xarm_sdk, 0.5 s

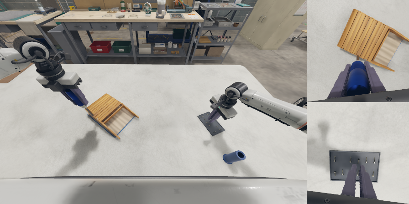R 453 -361 36, 1 -4 -100, 96 28 0, 9. L 458 363 204, 0 0 -100, -1 -100 0, 37. Base. Head 0 52. Camera 145 0 607, 62 0 -79, 0 -100 0
right.set_servo_cartesian([453.3, -360.5, 36.4, -179.8, 2.4, 106.0])
right.set_gripper_position(62)
left.set_servo_cartesian([458.3, 363.1, 203.5, -179.9, -0.2, -0.6])
left.set_gripper_position(243)
base.move(0.0, 0.0, 0.0)
head.move(0.1, 52.0)

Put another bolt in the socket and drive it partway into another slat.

right.set_servo_cartesian([453.2, -360.6, 36.4, -179.8, 2.4, 106.0])
right.set_gripper_position(64)
left.set_servo_cartesian([459.6, 363.1, 202.1, -179.9, -0.2, -0.7])
left.set_gripper_position(0)
base.move(-0.1, 0.0, 0.0)
head.move(0.2, 52.1)
